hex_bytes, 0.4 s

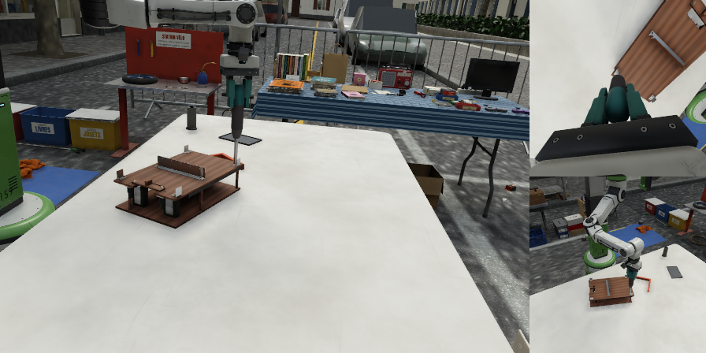R -55 246 1169, 2 100 -4, -94 0 -34, 32. Base. Camera 1266, 2 36 93, 100 -7 0

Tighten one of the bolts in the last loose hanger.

7FD7FB844800800800FFF800800800
